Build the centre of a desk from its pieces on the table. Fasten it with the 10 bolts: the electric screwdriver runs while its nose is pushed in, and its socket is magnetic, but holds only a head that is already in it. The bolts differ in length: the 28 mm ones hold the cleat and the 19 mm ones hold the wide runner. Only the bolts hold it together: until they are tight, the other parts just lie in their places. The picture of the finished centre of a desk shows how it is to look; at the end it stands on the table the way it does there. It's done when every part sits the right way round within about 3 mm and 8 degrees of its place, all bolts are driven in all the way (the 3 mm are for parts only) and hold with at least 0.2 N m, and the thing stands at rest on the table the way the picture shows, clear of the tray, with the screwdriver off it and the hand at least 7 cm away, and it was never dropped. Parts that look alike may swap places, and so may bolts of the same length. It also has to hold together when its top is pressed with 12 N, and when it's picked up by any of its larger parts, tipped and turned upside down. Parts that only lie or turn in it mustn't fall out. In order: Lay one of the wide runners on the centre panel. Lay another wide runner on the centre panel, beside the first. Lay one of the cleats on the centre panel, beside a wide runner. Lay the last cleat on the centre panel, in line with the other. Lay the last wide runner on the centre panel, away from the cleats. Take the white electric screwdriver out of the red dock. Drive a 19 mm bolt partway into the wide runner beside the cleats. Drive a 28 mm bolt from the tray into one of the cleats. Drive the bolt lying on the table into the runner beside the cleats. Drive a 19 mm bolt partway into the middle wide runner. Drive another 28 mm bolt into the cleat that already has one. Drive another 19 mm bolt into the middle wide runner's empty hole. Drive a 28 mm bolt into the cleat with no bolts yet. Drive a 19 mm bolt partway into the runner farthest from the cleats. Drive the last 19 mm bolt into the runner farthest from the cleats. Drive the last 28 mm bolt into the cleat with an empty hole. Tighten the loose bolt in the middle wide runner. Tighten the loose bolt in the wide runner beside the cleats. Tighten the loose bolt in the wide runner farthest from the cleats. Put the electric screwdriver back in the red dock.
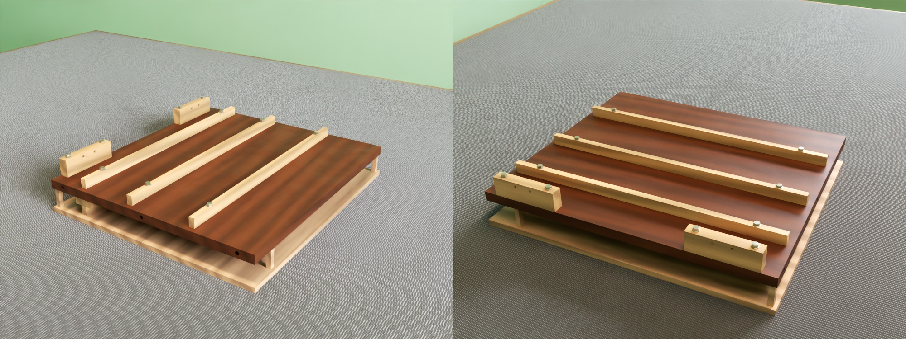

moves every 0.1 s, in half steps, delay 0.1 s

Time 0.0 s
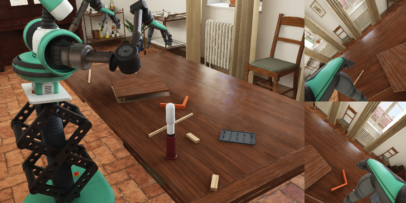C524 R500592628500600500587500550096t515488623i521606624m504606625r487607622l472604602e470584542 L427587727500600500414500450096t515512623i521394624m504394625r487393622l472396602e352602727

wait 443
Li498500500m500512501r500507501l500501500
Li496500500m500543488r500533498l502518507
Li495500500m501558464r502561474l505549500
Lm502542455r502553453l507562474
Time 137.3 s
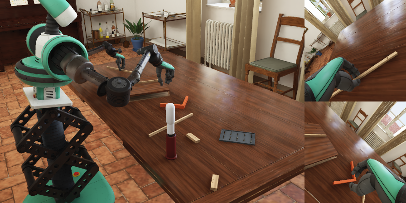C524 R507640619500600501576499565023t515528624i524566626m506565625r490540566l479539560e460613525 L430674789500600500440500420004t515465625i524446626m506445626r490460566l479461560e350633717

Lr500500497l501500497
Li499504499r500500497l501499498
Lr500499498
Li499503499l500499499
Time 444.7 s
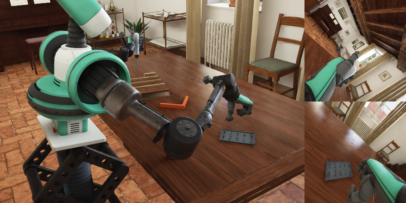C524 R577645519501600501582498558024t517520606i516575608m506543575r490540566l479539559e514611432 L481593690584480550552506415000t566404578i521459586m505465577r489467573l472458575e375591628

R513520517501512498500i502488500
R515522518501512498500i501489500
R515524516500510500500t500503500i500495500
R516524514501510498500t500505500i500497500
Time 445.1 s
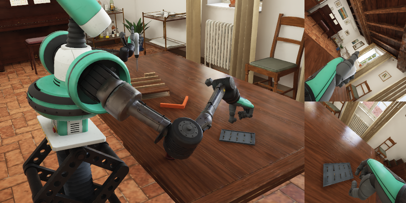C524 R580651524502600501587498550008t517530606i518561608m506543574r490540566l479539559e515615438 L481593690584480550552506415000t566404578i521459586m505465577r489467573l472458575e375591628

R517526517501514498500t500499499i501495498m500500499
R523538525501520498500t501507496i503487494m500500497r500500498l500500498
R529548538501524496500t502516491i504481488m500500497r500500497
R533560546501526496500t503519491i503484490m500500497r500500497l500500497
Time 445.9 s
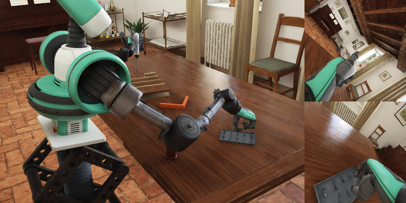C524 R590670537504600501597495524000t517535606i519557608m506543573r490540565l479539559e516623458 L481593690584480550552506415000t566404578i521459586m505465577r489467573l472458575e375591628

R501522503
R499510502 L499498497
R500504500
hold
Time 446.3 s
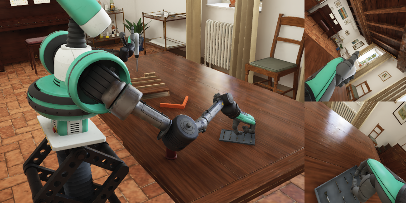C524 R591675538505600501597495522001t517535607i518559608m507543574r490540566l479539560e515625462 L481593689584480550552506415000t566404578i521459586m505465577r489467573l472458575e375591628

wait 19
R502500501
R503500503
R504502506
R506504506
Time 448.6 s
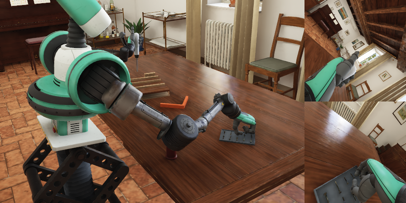C524 R591675538505600501597495522001t517535607i518559608m507543574r490540566l479539560e515625462 L481593689584480550552506415000t566404578i521459586m505465577r489467573l472458575e375591628

R507506505
R503508503
R501508503
R500508500
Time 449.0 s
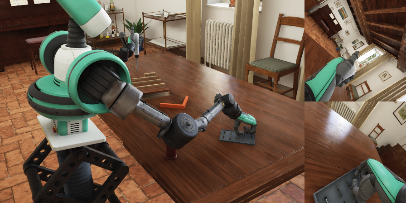C524 R592676539505600501597495522001t517535607i518559608m507543574r490540566l479539560e515625464 L481593690584480550552506415000t566404578i521459586m505465577r489467573l472458575e375591628

R500508500
hold
hold
hold
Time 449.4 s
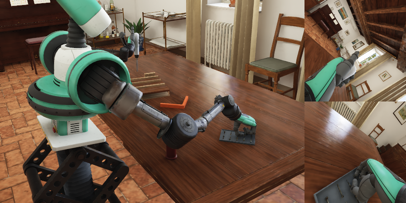C524 R592678539505600501597494522001t517535606i518559608m507543574r490540566l479539560e515625465 L481593689584480550552506415000t566404578i521459586m505465577r489467573l472458575e375591628

Rt501499500
hold
Ri500501500
R499502497
Rt500499501
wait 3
R501502498i499501500
R503502499t500499502
R503504497
R501506496
Ri500499500
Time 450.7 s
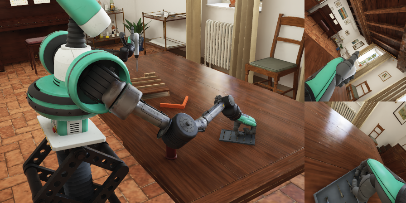C524 R593678539505600501597494522002t518534606i518560608m507543574r490540566l479539560e515625465 L481593689584480550552506415000t566404578i521459586m505465577r489467573l472458575e375591628

R501500498t499499501
hold
hold
hold
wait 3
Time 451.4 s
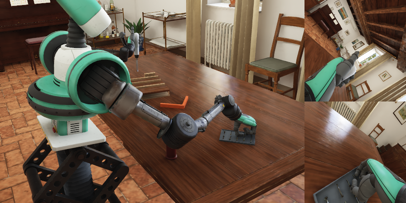C524 R593678539505600501597495522002t517535607i518560608m507543574r490540566l479539560e515625465 L481593689584480550552506415000t566404578i521459586m505465577r489467573l472458575e375591628

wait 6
R500502500
R500504500
hold
R501504498i500499500
R501506498t500501499i500498499
Rt501507496i501493496m500500498r500500498l500500498
Rt502513493i503488493m500500497r500500497l500500497
Ri502489494m500500497r500500497
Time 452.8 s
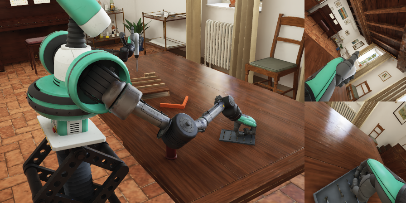C524 R593678539505600501597495522000t518539604i519555605m507543573r490540565l479539558e515625465 L481593689584480550552506415000t566404578i521459586m505465577r489467573l472458575e375591628

R500502500t501508497i501493497m500500497r500500497l501501497
R498504499t500506498i499495498m500500497r500500497
Rt500501500i499499500m500500497r500500497l501501498
Rt500496502i498503502m500500497r500500497l500500498
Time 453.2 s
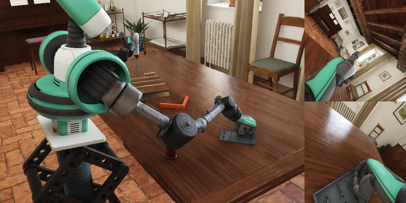C524 R593678539506600501597494522000t517541604i519554605m507543568r490540561l480540555e514625465 L481593689584480550552506415000t566404578i521459586m505465577r489467573l472458575e375591628

R501506498t500495502r500501498l499501498
Rm500500501r500501501l499500501
R499508497t500500501i500499501m500500503r500500503l500499503
Rt500503500i500497500m500500502r500500502l500499502
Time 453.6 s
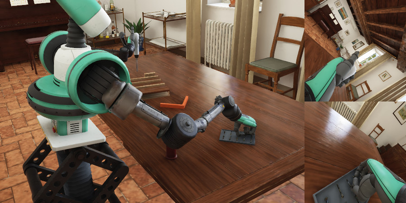C524 R593678539506600501597494522000t518539604i519555606m507543568r490541561l479540555e514625465 L481593689584480550552506415000t566404578i521459586m505465577r489467573l472458575e375591628

hold
Rt500503500
R499506497t500501500i500499500
Rm500500501
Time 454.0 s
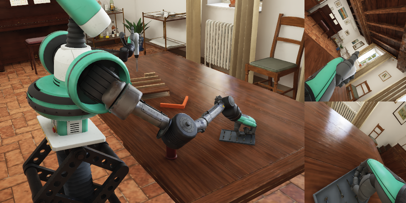C524 R593678539506600501597494522000t518540604i519554606m507543569r490541561l478540555e514625465 L481593689584480550552506415000t566404578i521459586m505465577r489467573l472458575e375591628

Ri500498500r500500501l501500501
hold
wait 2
Re459548532
hold
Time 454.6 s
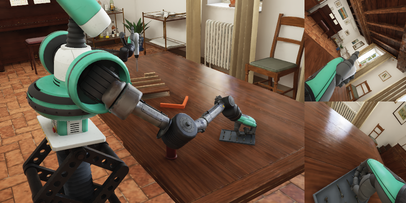C524 R593678539506600501597494522000t518540604i519554606m507543569r490541562l479540556e514625465 L481593689584480550552506415000t566404578i521459586m505465577r489467573l472458575e375591628

Rt500502500
R499508497 Ll500501497
R499508497500502500500
Lm500499492
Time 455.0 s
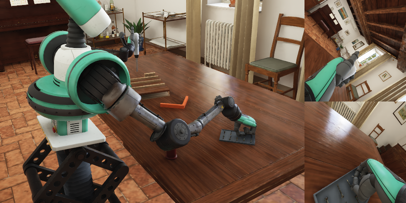C524 R593678539506600501597494522000t517540604i519554606m507543569r490541562l479540556e509631469 L481593690584480550552506415000t566404578i521459586m505465577r489467573l472458575e375591628

Lr500500495
Rm500500501 Li501501492
R499502497 Lr500500495
R499494497
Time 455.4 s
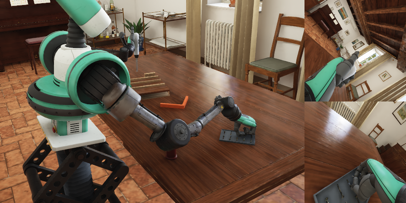C524 R593678539506600502598494521000t517540604i519554606m507543570r490541562l479540556e509631469 L481593690584480550552506415000t566404578i521459585m505466577r489467572l472459575e375591628

R501486496 Lr500500495
R499480496i501497499 Li500501492
R499482497t501502499 Lm500499492
Rt501503499i501496498m500500499 Lr500499494
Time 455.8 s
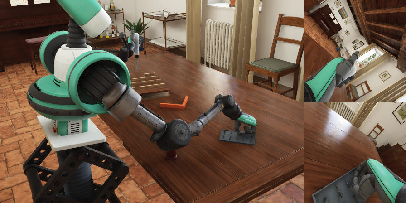C524 R593676539506600501598494521000t517540605i519554607m507543570r490541562l479540556e510631468 L481593690584480550552506415000t566404578i521460585m505466577r489468572l472459575e375591628

Rt501504498r500500499
Rt501505498i501495497l500500499
Ri501494497m500501499
Rt501506497r500500499
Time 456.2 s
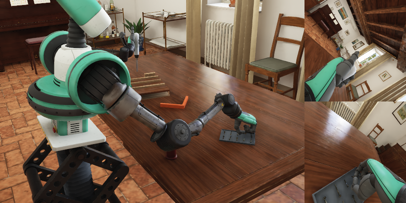C524 R593675539506600501598494521000t518541605i520553607m507543569r490541562l479540556e510631468 L481593690584480550552506415000t566404578i521460585m505466576r489468571l472459575e375591628

Ri500493496m500500499
Rt501508496m500500499r500500499l500501499
Ri501492495
Rt501509495m500500499r500501499
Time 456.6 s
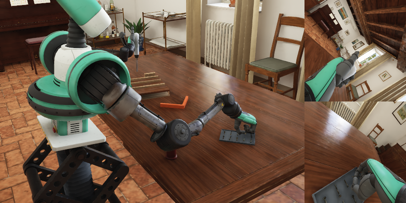C524 R593675539506600501598494521000t518540606i519553607m507544568r490541561l479540555e510631468 L481593690584480550552506415000t566404578i521460585m505466576r489468571l472459575e375591628

Ri502491494m500500499r500501499l500500499
Rt501510494
Ri502490493m500500499r500500499l500500499
Rt501511494m500500498
Rt502511493i502489492r499500499
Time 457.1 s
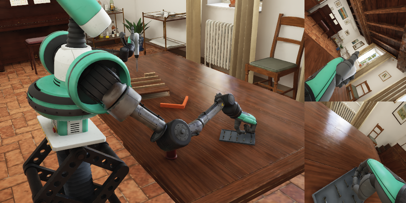C524 R593675539506600501598494521000t518541606i519553608m507544567r490542559l479541554e510631468 L481593690584480550552506415000t566404578i521460585m505466576r489468571l472459575e375591628

Rt502512493i502488492r499501499l500501499
Rt502512492i502488491r500501498
Rt502513492i503487491m500501499
Rt502514491i503487490l500500499
